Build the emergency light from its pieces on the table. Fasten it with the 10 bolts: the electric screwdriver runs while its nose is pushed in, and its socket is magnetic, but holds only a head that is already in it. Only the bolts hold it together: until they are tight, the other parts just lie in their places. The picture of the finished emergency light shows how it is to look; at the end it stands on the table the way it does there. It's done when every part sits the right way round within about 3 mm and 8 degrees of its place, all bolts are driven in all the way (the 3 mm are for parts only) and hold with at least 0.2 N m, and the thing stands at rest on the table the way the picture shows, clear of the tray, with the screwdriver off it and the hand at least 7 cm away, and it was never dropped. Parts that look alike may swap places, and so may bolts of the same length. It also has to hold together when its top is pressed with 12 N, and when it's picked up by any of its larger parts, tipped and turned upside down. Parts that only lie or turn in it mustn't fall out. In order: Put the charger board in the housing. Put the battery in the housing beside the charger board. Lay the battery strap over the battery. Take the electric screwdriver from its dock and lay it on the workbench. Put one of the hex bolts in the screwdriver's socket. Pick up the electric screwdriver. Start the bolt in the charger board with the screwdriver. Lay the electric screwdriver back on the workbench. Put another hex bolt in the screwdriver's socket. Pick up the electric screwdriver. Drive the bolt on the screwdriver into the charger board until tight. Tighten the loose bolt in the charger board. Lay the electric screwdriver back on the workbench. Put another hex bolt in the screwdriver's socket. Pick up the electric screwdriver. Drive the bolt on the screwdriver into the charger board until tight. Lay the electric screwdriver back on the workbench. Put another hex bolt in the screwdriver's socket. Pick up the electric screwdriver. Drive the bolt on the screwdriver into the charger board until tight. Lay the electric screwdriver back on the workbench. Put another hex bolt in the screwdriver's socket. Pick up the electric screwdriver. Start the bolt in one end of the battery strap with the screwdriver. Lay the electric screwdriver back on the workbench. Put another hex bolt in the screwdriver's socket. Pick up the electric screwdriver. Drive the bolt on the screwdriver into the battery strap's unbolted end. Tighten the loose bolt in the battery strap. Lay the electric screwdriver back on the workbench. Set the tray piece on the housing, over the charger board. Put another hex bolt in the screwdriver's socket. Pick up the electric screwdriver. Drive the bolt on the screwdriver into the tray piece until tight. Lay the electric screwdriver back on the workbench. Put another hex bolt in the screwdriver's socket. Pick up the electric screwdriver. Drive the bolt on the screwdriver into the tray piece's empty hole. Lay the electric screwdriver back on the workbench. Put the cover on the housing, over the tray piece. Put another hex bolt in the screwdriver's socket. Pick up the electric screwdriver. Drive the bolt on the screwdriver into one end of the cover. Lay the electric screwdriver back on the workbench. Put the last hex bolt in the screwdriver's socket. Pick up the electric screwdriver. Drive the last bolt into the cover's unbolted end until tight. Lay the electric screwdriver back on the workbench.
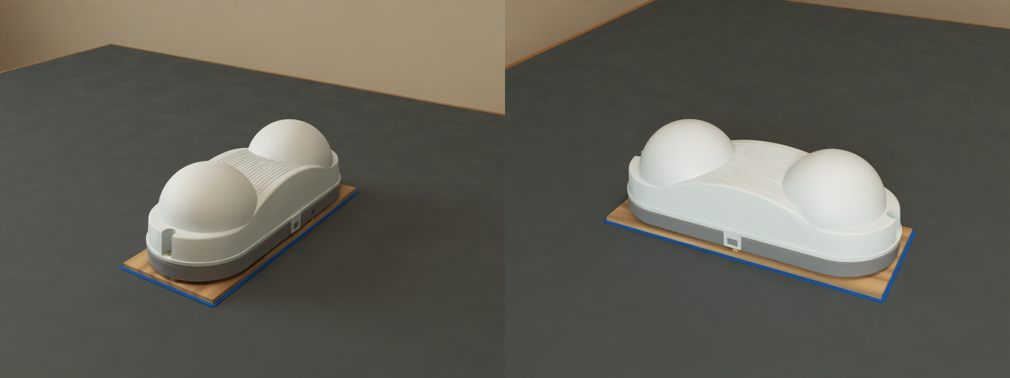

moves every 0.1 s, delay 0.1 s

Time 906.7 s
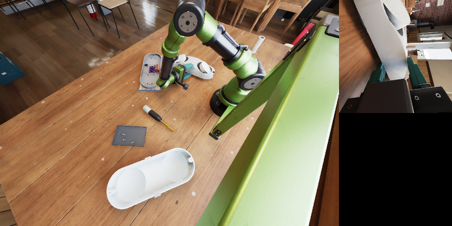C562 R532621391571523567512403522055e512534341

hold
hold
hold
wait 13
R499500499
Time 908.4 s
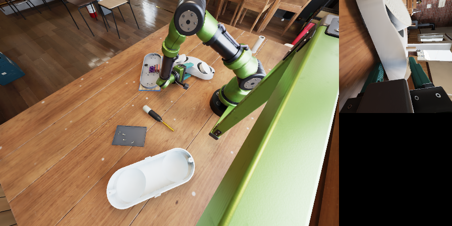C562 R532622391570524567511403523059e513534341

R496499496
R492497491
R488495488
R486493487500501502500
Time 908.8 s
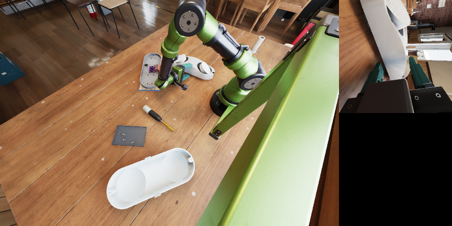C562 R529621389570524567511403523059e513534339

R487490488500503504500
R493486493499507507514
R500482500497511513500
R506479507496515518500
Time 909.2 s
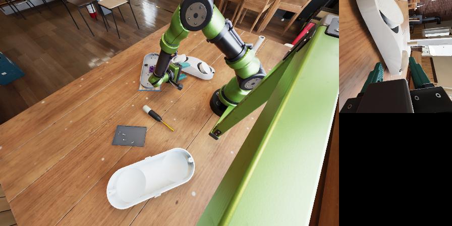C562 R525615385573532561522405524059e516529338

R508478511496518522500
R509480514495520524500
R510482514495521525500
R509485514495521526500
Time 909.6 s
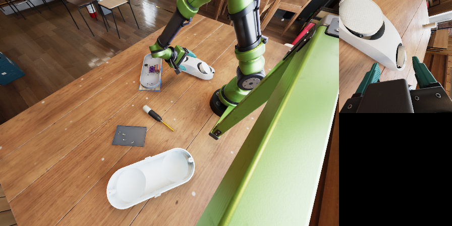C562 R529606390570561537559421518073e532515345

R508489515495521526500
R508492516495521525500
R507495515495521525500
R505498515495521525500
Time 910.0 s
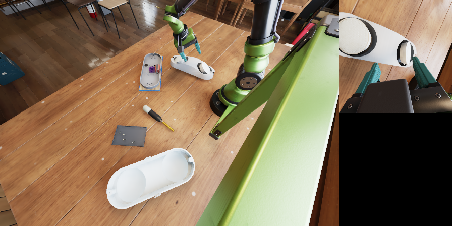C562 R532602396548587511588452499073e550506348

R505502515495521525500
R504506515496520524500
R503509514496518522500
R503508511497514518500
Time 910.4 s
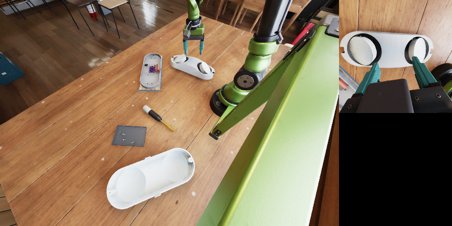C562 R534603403513599495595486471073e560504350

R502506507498510513500
R501504504499506508500
hold
hold
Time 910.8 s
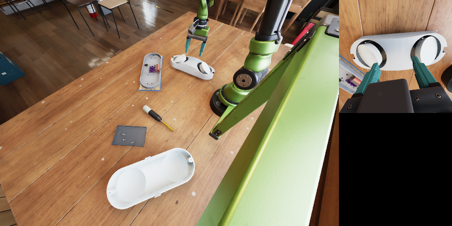C562 R535605406495599491591501459073e562504352

hold
hold
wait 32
R500502500
R500506499500502500500
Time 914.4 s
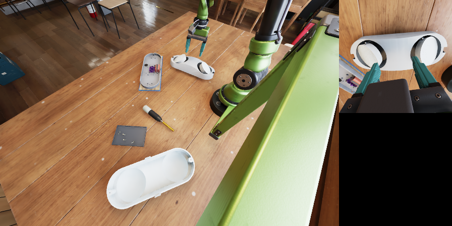C562 R535606406495600492591501459073e562504352

R501511497499504500500
R502516496499505499500
R503520495499506499500
R502519495500505500500
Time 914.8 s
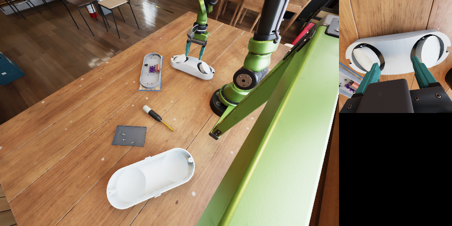C562 R535611405495599491588500453073e561505354

R501516497500503500500
R500511499
R500506499500501500511
hold
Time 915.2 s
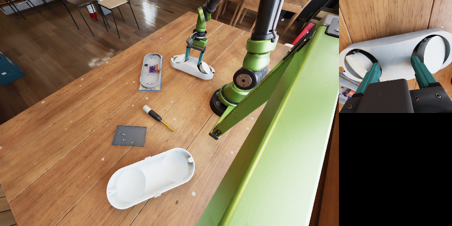C562 R536617404495599491586500450073e558506357

hold
hold
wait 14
R500500500500500500513
hold
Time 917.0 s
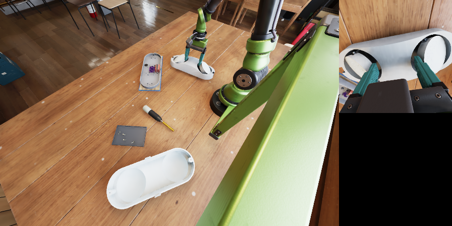C562 R536618404495599491586500449081e558506357

hold
hold
hold
hold
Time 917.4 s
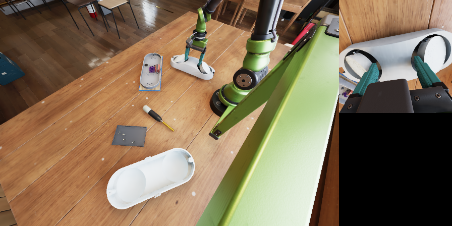C562 R536618404495599491586500449081e558506357

hold
hold
hold
hold
hold
hold
hold
hold
hold
hold
hold
hold
R500500499
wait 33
R500500500
R500496500
R500492499
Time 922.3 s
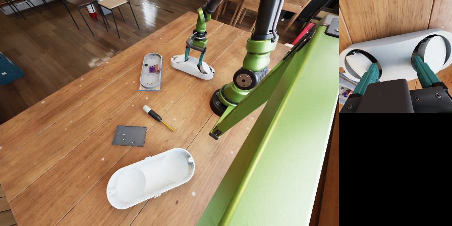C562 R536618404495600492586500450081e558506357

R499486500
R497481501500501500500
R492481501500504500500
R486483500500507499500
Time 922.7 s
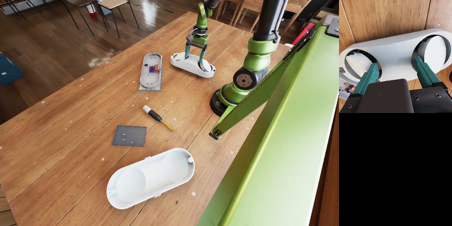C562 R535612404495599491586500449081e561505354

R476487498500512499500
R466491497501516499500
R459494496501519498500
R455496495501522498500
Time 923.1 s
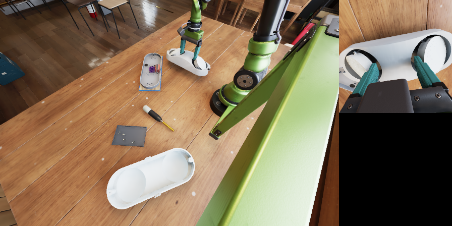C562 R525607403495600492575499434081e559505352

R454496495502523499500
R453495496502523499500
R453494497501523498500
R453493497501523498500
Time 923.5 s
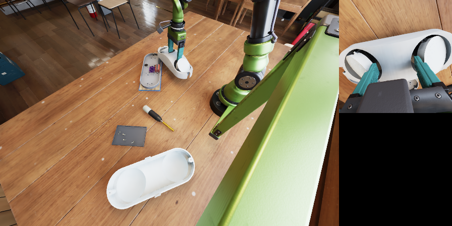C562 R504605401496600496548498412081e549507352

R454493497501522499500
R457493496502521499500
R464495496502518499500
R470496497501514499500
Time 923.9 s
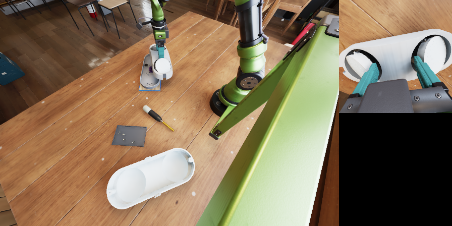C562 R484602399498600499515499401081e537513351

R479497498500510499500
R487498498500506500500
R494499499
hold
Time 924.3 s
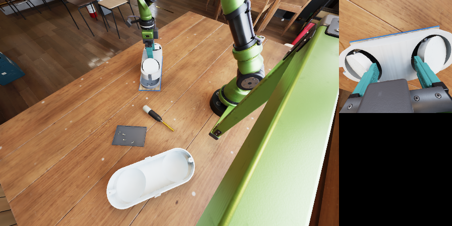C562 R474601398500600499499499400081e530518351

hold
hold
hold
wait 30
R499500500500501499500
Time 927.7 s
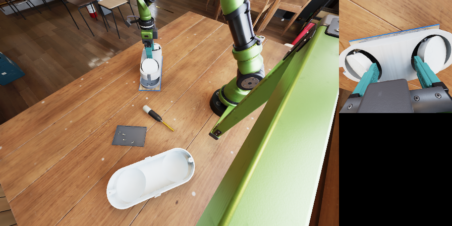C562 R474601398499600500499499400081e530518351

R497503500501501498500
R495507500501500497500
R494510500501500495500
R494512501500500494500
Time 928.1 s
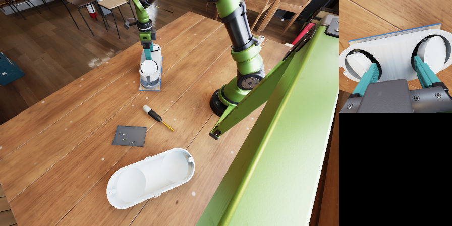C562 R472604398503600500498501400081e528520351

R495514500500500496500
R497514500500500497500
R498511500500500498500
R500508500500500499500
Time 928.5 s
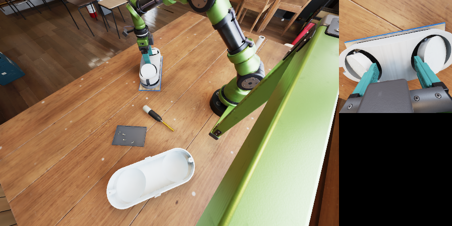C562 R470610398510600500498501400081e522525352

R500505500
R500504500
R500503500
R500502499
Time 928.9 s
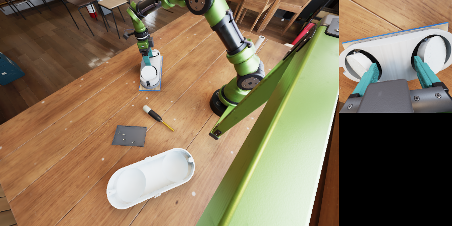C562 R470612398510599501498501400081e521527353

R498501499
R497501499
hold
R498501499500501502500
